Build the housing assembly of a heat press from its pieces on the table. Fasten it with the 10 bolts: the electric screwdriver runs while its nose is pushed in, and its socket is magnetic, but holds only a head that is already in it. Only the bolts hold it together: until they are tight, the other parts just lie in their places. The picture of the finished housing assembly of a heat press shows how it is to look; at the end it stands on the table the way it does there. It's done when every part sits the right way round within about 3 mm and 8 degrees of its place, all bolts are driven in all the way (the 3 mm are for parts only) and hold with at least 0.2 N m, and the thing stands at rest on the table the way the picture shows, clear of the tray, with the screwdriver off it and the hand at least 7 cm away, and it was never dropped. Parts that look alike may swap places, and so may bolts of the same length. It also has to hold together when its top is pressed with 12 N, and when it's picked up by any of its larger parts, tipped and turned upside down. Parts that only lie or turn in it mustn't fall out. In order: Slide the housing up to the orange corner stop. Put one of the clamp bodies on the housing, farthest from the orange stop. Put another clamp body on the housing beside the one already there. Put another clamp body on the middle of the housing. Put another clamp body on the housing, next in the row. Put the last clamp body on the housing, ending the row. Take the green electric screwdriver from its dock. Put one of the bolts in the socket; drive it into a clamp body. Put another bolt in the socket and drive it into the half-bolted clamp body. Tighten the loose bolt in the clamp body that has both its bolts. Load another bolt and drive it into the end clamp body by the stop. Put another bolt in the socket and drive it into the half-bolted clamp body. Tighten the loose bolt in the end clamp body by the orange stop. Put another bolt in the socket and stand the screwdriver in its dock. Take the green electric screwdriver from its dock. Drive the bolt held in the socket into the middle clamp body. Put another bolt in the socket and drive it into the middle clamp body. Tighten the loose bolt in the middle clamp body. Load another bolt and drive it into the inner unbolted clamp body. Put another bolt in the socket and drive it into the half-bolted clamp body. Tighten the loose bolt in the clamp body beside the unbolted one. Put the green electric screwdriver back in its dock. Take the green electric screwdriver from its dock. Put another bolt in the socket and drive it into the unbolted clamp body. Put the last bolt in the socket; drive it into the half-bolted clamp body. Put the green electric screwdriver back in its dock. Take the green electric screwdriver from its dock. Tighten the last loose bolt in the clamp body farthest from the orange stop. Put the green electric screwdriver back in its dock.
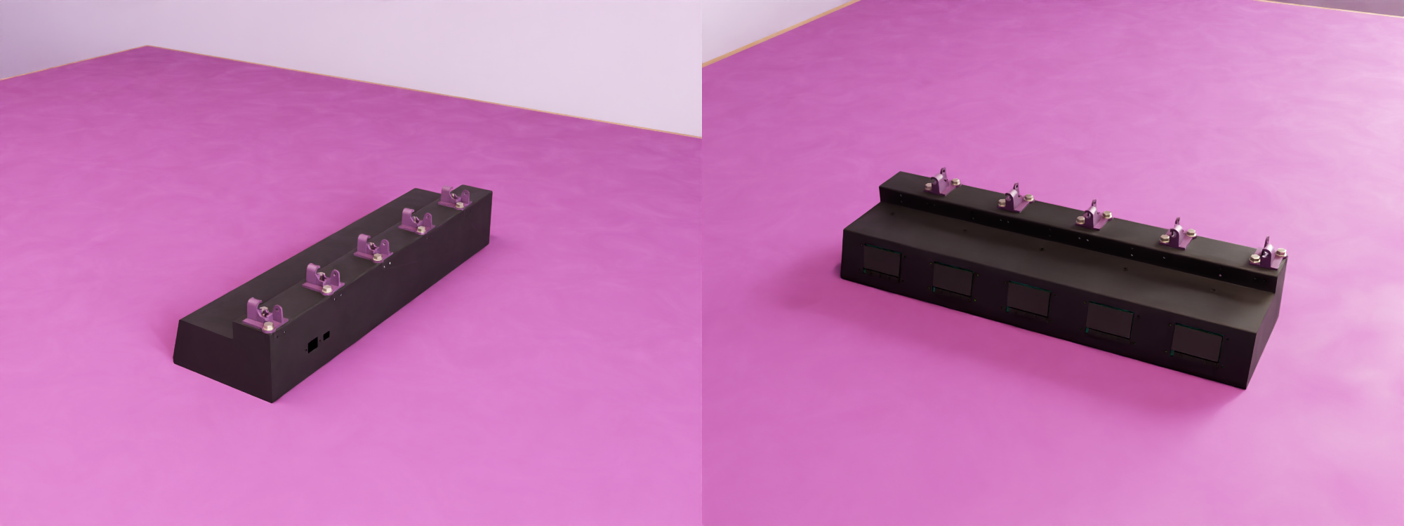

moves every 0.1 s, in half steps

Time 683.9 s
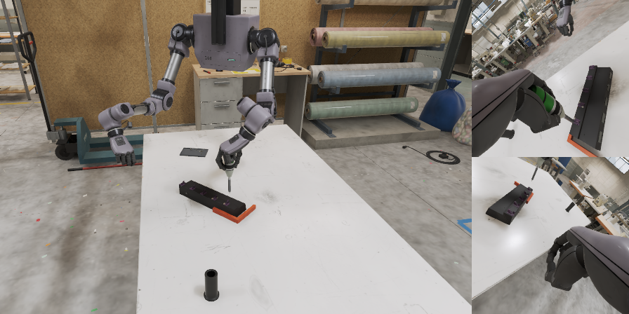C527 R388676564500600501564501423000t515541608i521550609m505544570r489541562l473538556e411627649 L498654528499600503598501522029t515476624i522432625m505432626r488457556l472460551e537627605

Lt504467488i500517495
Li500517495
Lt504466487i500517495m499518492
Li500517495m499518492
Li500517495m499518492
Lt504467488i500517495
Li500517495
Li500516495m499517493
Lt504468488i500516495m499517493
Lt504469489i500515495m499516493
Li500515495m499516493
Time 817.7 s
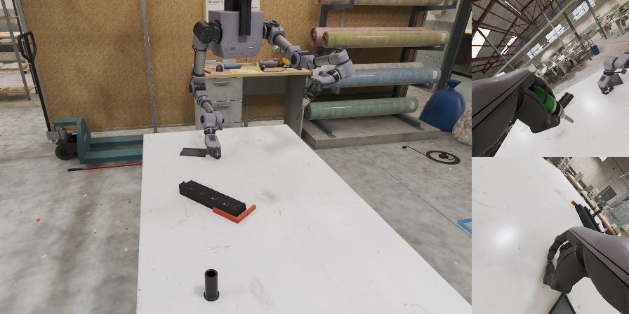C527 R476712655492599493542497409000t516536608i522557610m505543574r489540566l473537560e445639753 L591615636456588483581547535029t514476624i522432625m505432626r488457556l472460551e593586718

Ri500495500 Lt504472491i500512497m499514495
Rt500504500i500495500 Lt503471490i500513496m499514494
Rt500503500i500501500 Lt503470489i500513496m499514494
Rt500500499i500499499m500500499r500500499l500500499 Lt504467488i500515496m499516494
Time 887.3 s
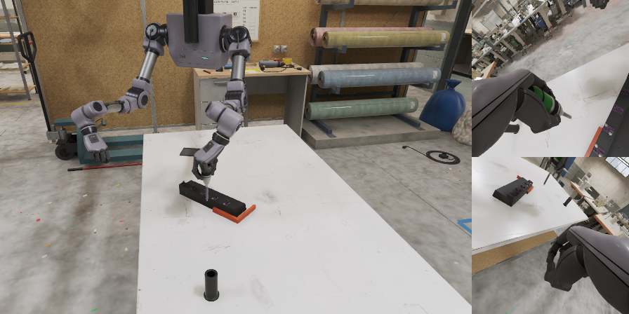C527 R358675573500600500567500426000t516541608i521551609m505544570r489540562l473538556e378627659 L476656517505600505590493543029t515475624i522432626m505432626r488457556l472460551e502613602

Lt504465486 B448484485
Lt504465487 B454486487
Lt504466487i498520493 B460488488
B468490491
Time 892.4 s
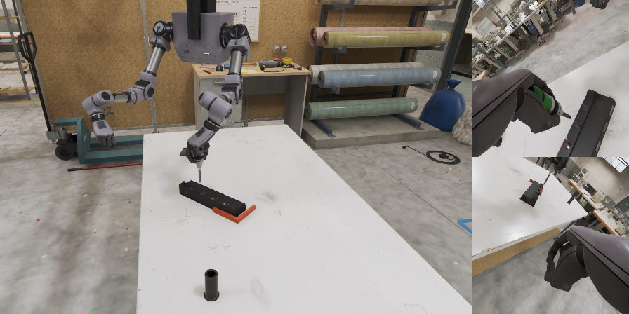C527 R353675609500600500563500422000t516541608i521551609m505544570r489540562l473538556e377627694 L467655546505600505592493538029t515475624i522432625m505432626r488457556l472460551e498613630

hold
hold
hold
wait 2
Lt503466488
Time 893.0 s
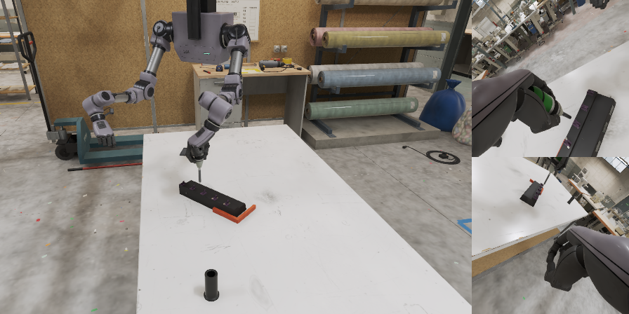C527 R353675609500600500563500422000t516541608i521551609m505544570r489540562l473538556e377627694 L467655546505600505592493538029t515475624i522432625m505432626r488457556l472460551e498613630

hold
hold
Lt504468488i499519494m500518492
Lt505469489i499518494
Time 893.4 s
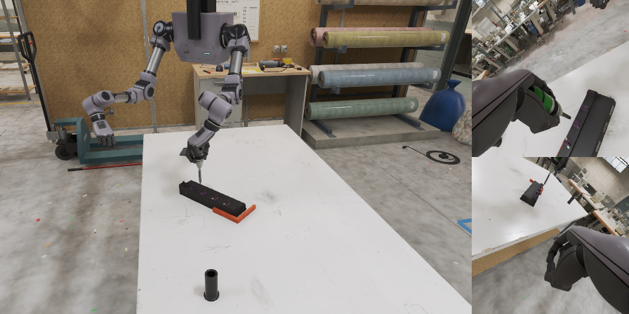C527 R353675609500600500563500422000t516541608i521551609m505544570r489540562l473538556e377627694 L467655546505600505592493538029t513476624i522432625m505432625r488457556l472460551e498613630

Lm500517492
Lt505466488i499519494m500519492
Lt505465486i499520493
Lm500519491
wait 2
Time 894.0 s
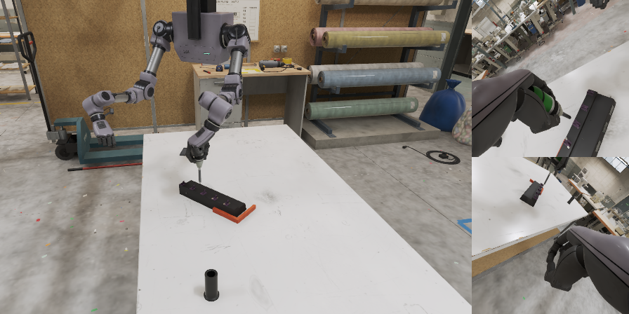C527 R353675609500600500563500422000t516541608i521551609m505544570r489540562l473538556e377627694 L467655546505600505592493538029t514475624i522432625m505432625r488457556l472460551e498613630

Lt505464486m500520491
Li498521493
hold
Lt505466487i499520493m500519491
Lt505467488i499519494m500518492
L500500500t505469489i499518494
L503508500t504469489m500517493
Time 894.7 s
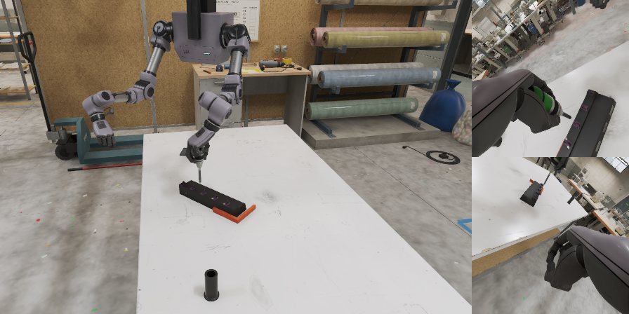C527 R353675609500600500563500422000t516541608i521551609m505544570r489540562l473538556e377627694 L467656546505600504592493538029t515476624i522432625m505432625r488457556l472460551e498613630

L503520500
L503530500
L503536500
L503534500
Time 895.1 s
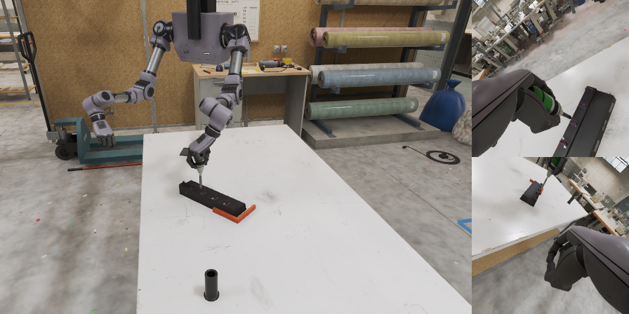C527 R353675609500600500563500422000t516541608i521551609m505544570r489540562l473538556e377627694 L468663547505600505592493538029t515476624i522432625m505432625r488457556l472460551e498614630

L503526500
L501514499
L500506497
hold
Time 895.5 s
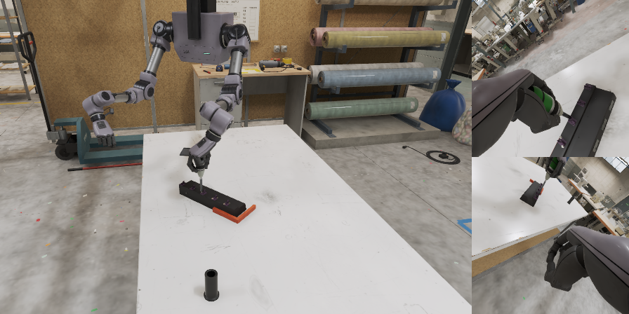C527 R353675609500600500563500422000t516541608i521551609m505544570r489540562l473538556e377627694 L468666546505600505592493538029t515476624i522432625m505432625r488457556l472460551e498614630

L500498500
hold
hold
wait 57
L499498499
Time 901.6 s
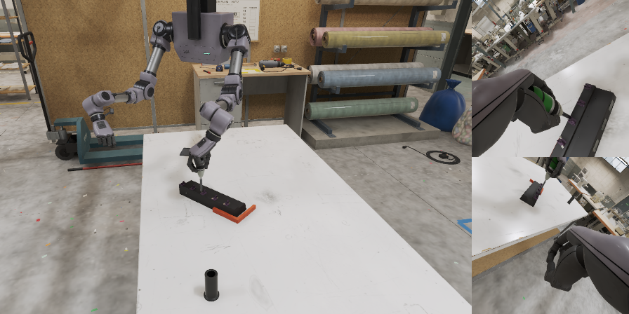C527 R353675609500600500563500422000t516541608i521551609m505544570r489540562l473538556e377627694 L468666547505600505592493538029t515476624i522432625m505432625r488457556l472460551e498614630

L497500497
L496500496
L497500497
L499500499
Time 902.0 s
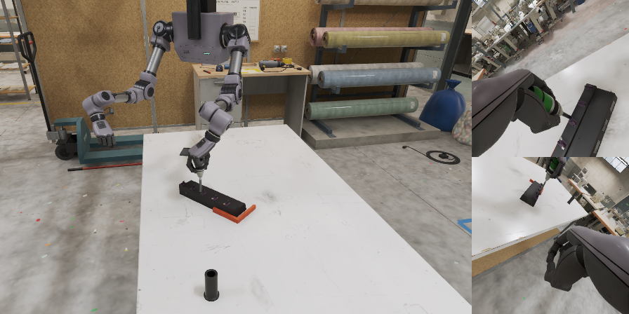C527 R353675609500600500563500422000t516541608i521551609m505544570r489540562l473538556e377627694 L467667546505600505592493538029t515476624i522432625m505432625r488457556l472460551e498613630

L499502499
hold
L499500499
hold
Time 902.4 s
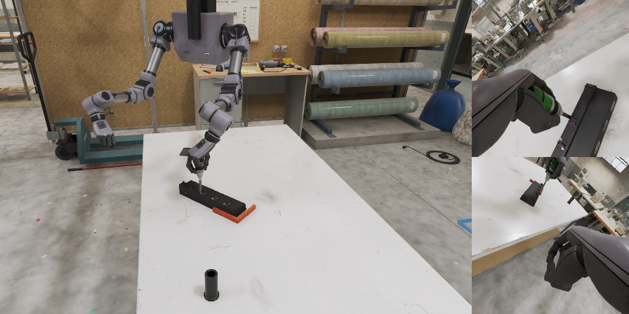C527 R353675609500600500563500422000t516541608i521551609m505544570r489540562l473538556e377627694 L467667546505600505592493538029t515476624i522432625m505432625r488457556l472460551e497613630

L501500499
Lt504467488i499519494m500518492
L500498500t504466488
L500498500t504466487i499520493
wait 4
Lm500519491
hold
hold
Lm500519492
Lt504465487
hold
Lt504466487
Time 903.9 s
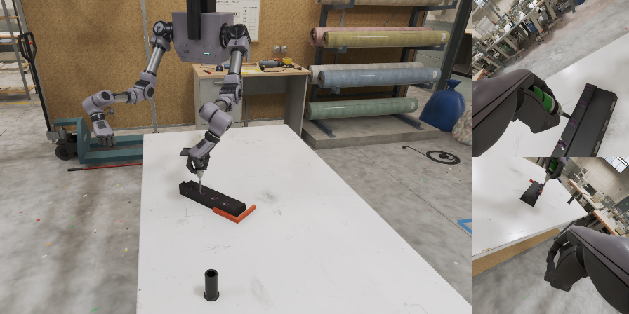C527 R353675609500600500563500422000t516541608i521551609m505544570r489540562l473538556e377627694 L467667546505600505592493538029t514475624i522432625m505432625r488457556l472460551e497613630

Lt504467488i499519494m500518492
Lt504468488
Lt504466488
Lm500519492
Lt504466487i499520493
Lt504467488i499519494m500518492
Lt504468488
Lt505466488
L500496500m500519492
Lt505466487i499520493
Lt504467488
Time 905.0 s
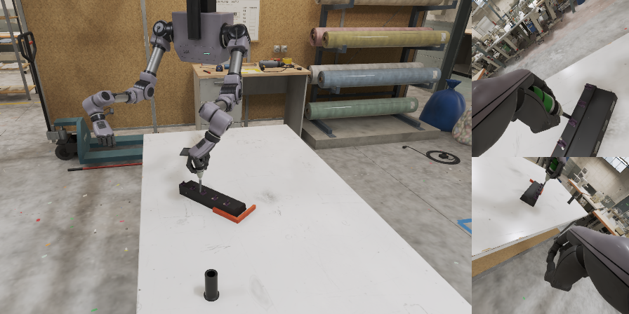C527 R353675609500600500563500422000t516541608i521551609m505544570r489540562l473538556e377627694 L467667546505600505592493538029t514476624i522432625m505432625r488457556l472460551e497613630

L501498499i499519494m500518492
L501500499t504466488
Lt504466487i499520493
hold
L500498497
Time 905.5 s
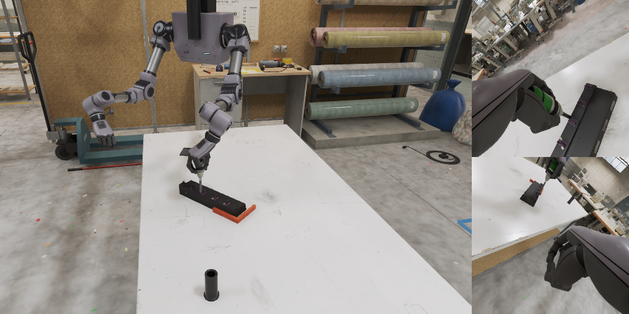C527 R353675609500600500563500422000t516541608i521551609m505544570r489540562l473538556e377627694 L467668546505600505592493538029t514476624i522432625m505432625r488457556l472460551e498613630

L500500497m500519492
Lt505465487
L500498500
hold
hold
hold
hold
hold
hold
hold
hold
Lt504466487
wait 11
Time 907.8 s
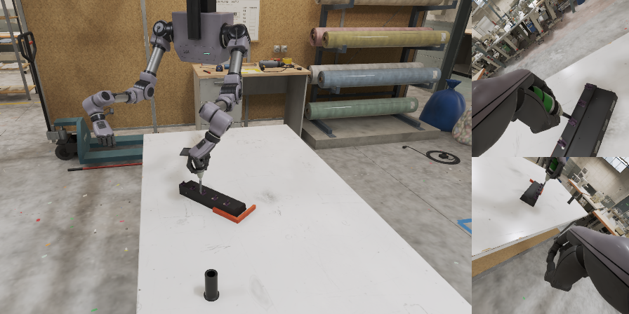C527 R353675609500600500563500422000t516541608i521551609m505544570r489540562l473538556e377627694 L467668546505600505592493538029t514476624i522432625m505432625r488457556l472460551e497613629

L501498501
hold
hold
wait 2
L501500499
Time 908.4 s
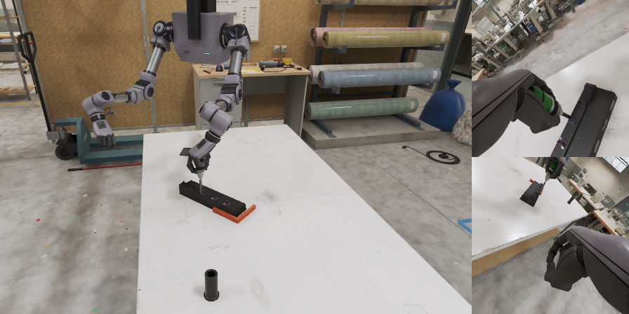C527 R353675609500600500563500422000t516541608i521551609m505544570r489540562l473538556e377627694 L468668546505600505592493538029t514476624i522432625m505432625r488457556l472460551e498613630

Lt505466487
L500498500
hold
hold
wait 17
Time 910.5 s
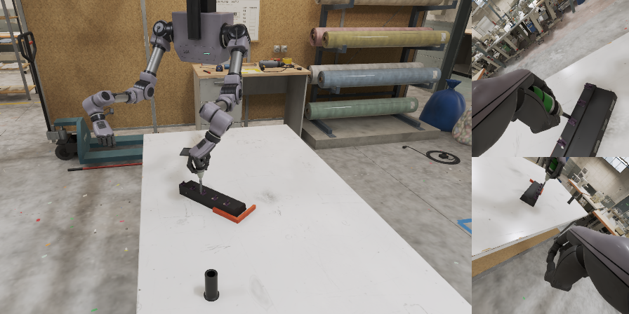C527 R353675609500600500563500422000t516541608i521551609m505544570r489540562l473538556e377627694 L468668546505600504592493538029t514476624i522432625m505432625r488457556l472460551e498613630

L499498501
hold
L499498499
L500498497
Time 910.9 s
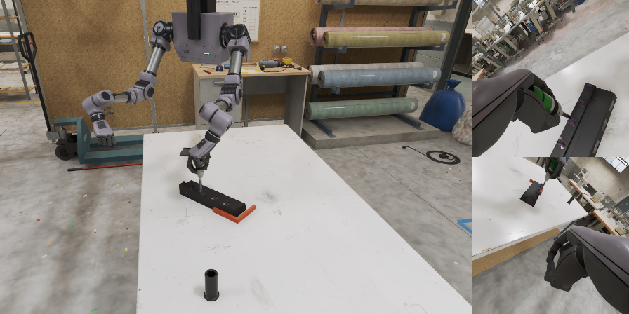C527 R353675609500600500563500422000t516541608i521551609m505544570r489540562l473538556e377627694 L467668546505600505592493538029t514476624i522432625m505432625r488457556l472460551e498613630

L500500497
hold
L500500500
hold
hold
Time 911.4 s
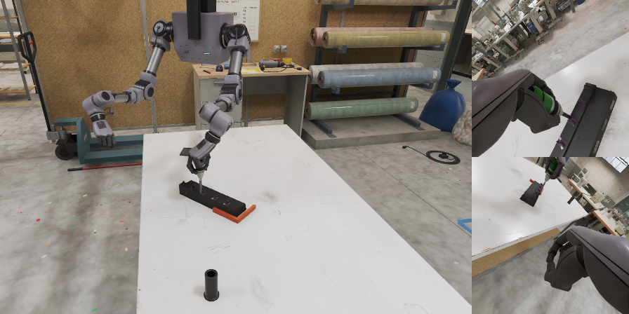C527 R353675609500600500563500422000t516541608i521551609m505544570r489540562l473538556e377627694 L468668546505600505592493538029t514476624i522432625m505432625r488457556l472460551e498613630

L500500500
hold
hold
hold
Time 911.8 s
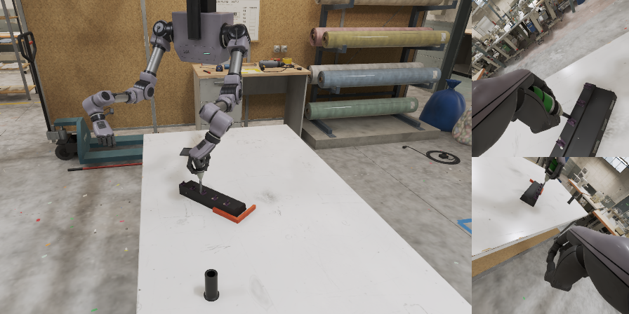C527 R353675609500600500563500422000t516541608i521551609m505544570r489540562l473538556e377627694 L468668546505600505592493538029t514476624i522432625m505432625r488457556l472460551e498613630

L500500497
L500502497
L500498500
hold
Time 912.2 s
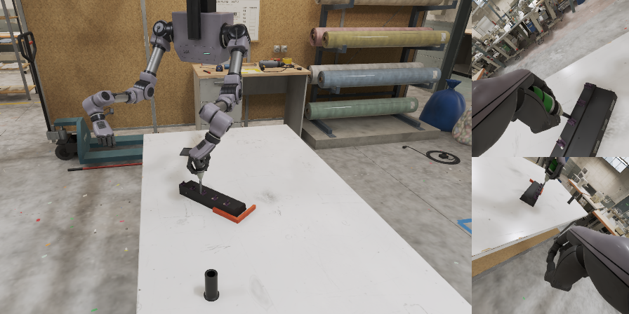C527 R353675609500600500563500422000t516541608i521551609m505544570r489540562l473538556e377627694 L468668546505600505592493538029t515476624i522432625m505432625r488457556l472460551e498613630

hold
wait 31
L500498497
L500498494
L501498496
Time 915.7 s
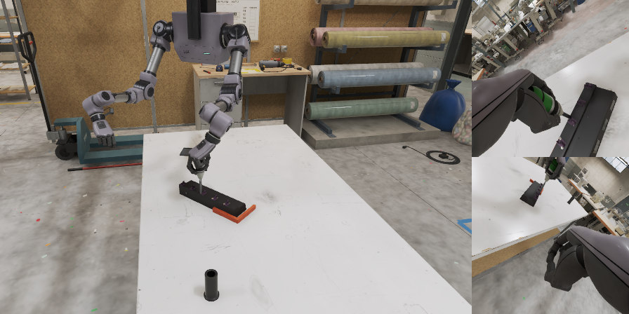C527 R353675609500600500563500422000t516541608i521551609m505544570r489540562l473538556e377627694 L468668546505600505592493538029t515476624i522432625m505432625r488457556l472460551e497613629

L503496500
hold
L499498504
L496498502
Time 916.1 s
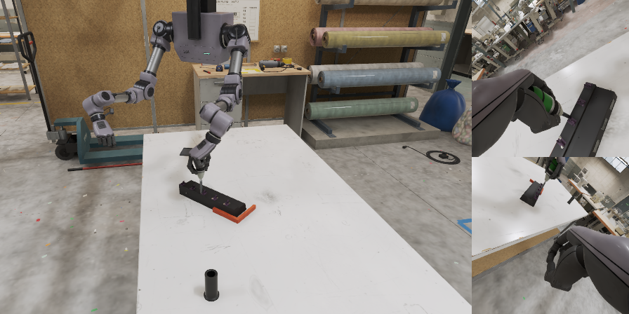C527 R353675609500600500563500422000t516541608i521551609m505544570r489540562l473538556e377627694 L468668546505600505592493538029t515476624i522432625m505432625r488457556l472460551e498613630

L496498499
L500498494t504466487
L503498494
L504498498
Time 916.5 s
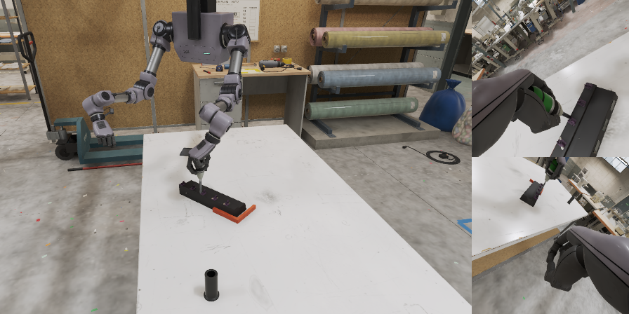C527 R353675609500600500563500422000t516541608i521551609m505544570r489540562l473538556e377627694 L468668546505600505592493538029t515476624i522432625m505432625r488457556l472460551e497613629

hold
L501500501
hold
L500502500
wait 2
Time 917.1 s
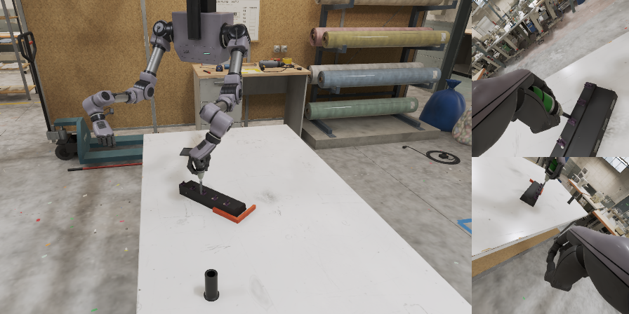C527 R353675609500600500563500422000t516541608i521551609m505544570r489540562l473538556e377627694 L468669546505600505592493538029t514475624i522432625m505432625r488457556l472460551e498613630

hold
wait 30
L497500500
L496498499
L497498497
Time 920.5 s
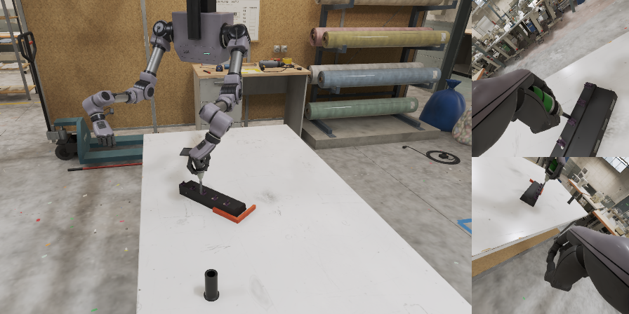C527 R353675609500600500563500422000t516541608i521551609m505544570r489540562l473538556e377627694 L468669546506600505592493538029t514476624i522432625m505432625r488457556l472460551e497613629

L501498496
L503498497
L503498500
L501498501
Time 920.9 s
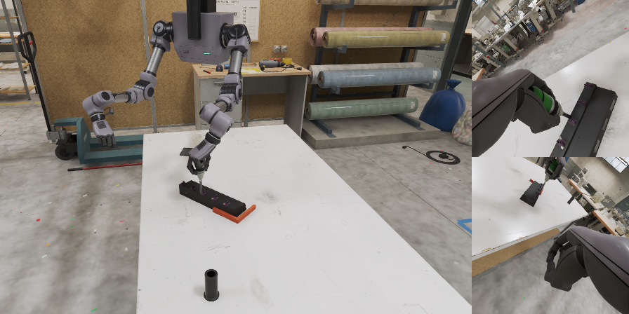C527 R353675609500600500563500422000t516541608i521551609m505544570r489540562l473538556e377627694 L468669546505600505592493538029t514475624i522432625m505432625r488457556l472460551e498613629

L499498501
L497498500
L496498499
L497498497
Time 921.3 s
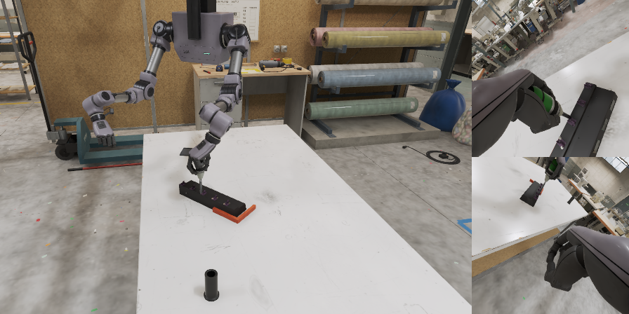C527 R353675609500600500563500422000t516541608i521551609m505544570r489540562l473538556e377627694 L467669546505600505592493538029t514476624i522432625m505432625r488457556l472460551e497613630

L501498496
hold
L503498500
hold
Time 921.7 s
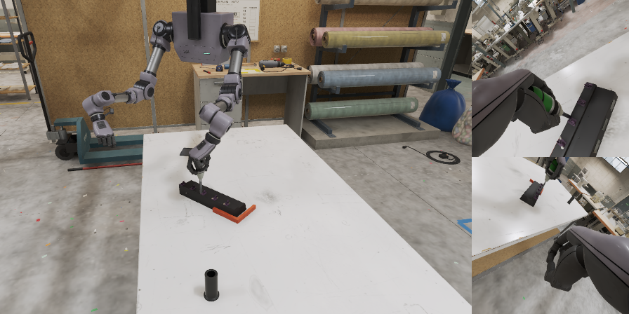C527 R353675609500600500563500422000t516541608i521551609m505544570r489540562l473538556e377627694 L468669546505600505592493538029t514476624i522432625m505432625r488457556l472460551e498613629

L500498500
hold
hold
hold
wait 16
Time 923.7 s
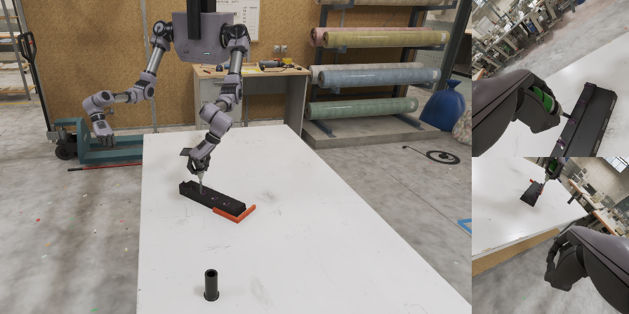C527 R353675609500600500563500422000t516541608i521551609m505544570r489540562l473538556e377627694 L468669546505600505592493538029t514476624i522432625m505432625r488457556l472460551e498613629

hold
hold
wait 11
L500500500
L501504501
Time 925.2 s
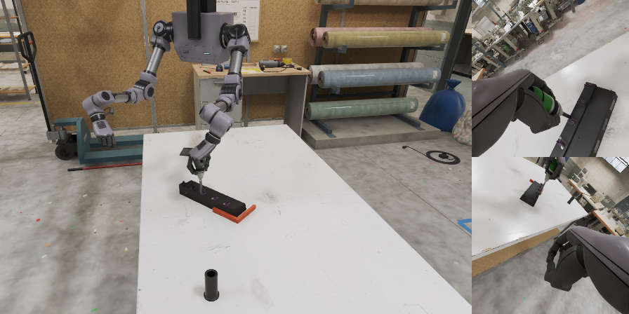C527 R353675609500600500563500422000t516541608i521551609m505544570r489540562l473538556e377627694 L468669546505600505592493538029t514475624i522432625m505432625r488457556l472460551e498613629

L501506501
L500508503
L502510504
L502510504
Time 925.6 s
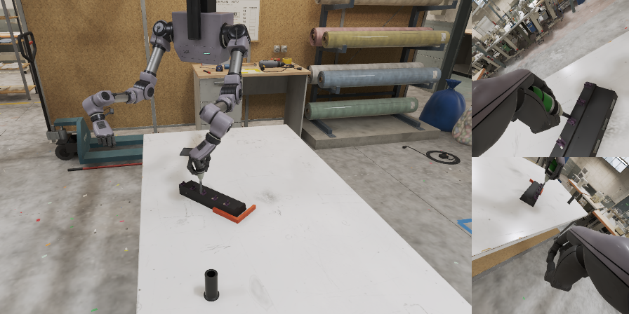C527 R353675608500600500563500422000t516541608i521551609m505544570r489540562l473538556e377627694 L468669546505600504592493538029t514475624i522432625m505432625r488457556l472460551e498613630

Lm500519491
hold
Lt505465487
Li499520493
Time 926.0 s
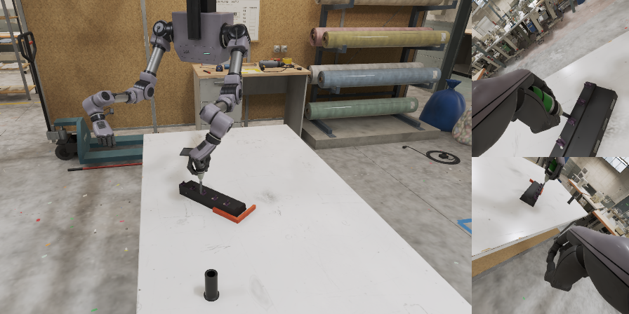C527 R353675608500600500563500422000t516541608i521551609m505544570r489540562l473538556e377627694 L468669546505600504592493538028t515475624i522432625m505432625r488457556l472460551e498613630

Lt505465486i499520493
Li499520493
Li499520493
Lt505464486i499521493m500520491
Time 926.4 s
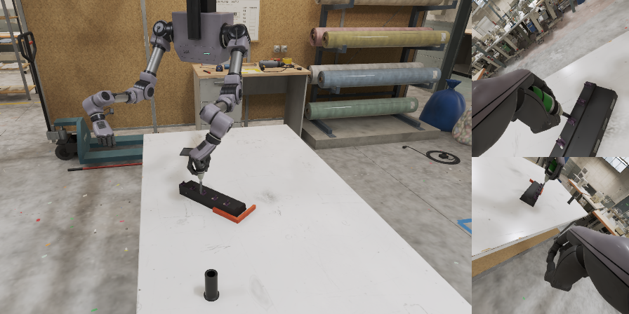C527 R353675608500600500563500422000t516541608i521551609m505544570r489540562l473538556e377627694 L468669546505600504592493538028t515475624i522432625m505432625r488457556l472460551e498613630

Li499521493
Li499521493
Lt504464486
hold
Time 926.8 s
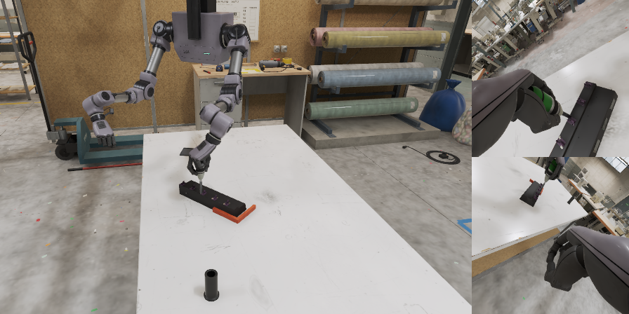C527 R353675608500600500563500422000t516541608i521551609m505544570r489540562l473538556e377627694 L468669546505600504592493538028t515475624i522432625m505432625r488457556l472460551e498613630

Li499520493m500519491
Lt504465486i499520493
Li499520493
hold
Lt505464486i499521493m500520491
Li499521493
Li499521493
L500506503t504464486i499520493
L500504503t504465486i499520493m500519491
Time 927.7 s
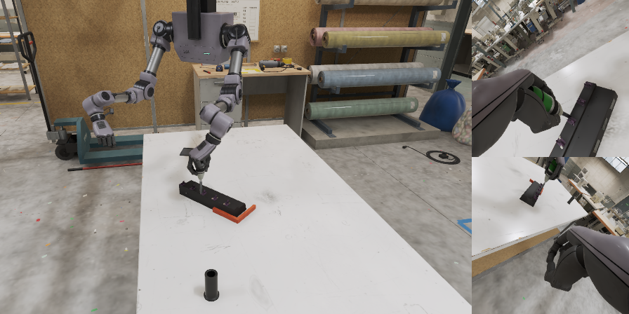C527 R353675608500600500563500422000t516541608i521551609m505544570r489540562l473538556e377627694 L468669546505600504592493538028t515475624i522432625m505432625r488457556l472460551e498613630

L499502501i499520493
L500500500i499520493
L496500502498500496500t504464486
L489502506495500490500i499521493m500520491
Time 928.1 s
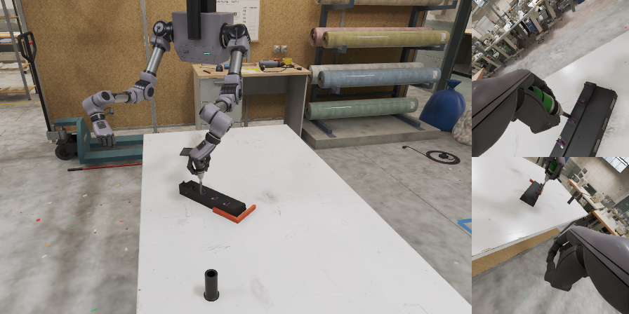C527 R353675609500600500563500422000t516541608i521551609m505544570r489540562l473538556e377627694 L468669546507600504592492538028t515475624i522432625m505432625r488457556l472460551e497613630

L482502508492500485500i499521493
L479502511490500481500
L475502513488500478500i499520493
L477504514487500475500t504465486i499520493m500519491
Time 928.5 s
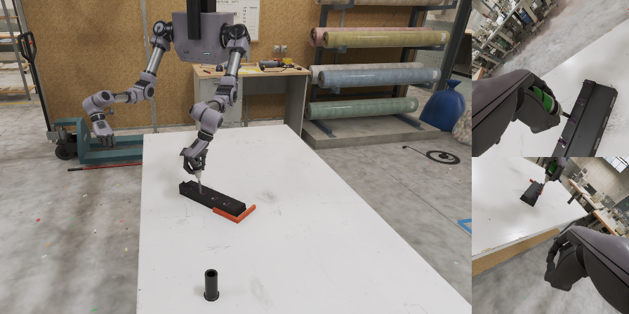C527 R353675609500600500563500422000t516541608i521551609m505544570r489540562l473538556e377627693 L464669548520598497590483539028t514475624i522432625m505432625r488457556l472460551e491617635

L475504515487500475500i499520493
L477506514489500477500
L478506512489500479500t505465486i499521493m500520491
L481506510490500481500t505464486i499521493
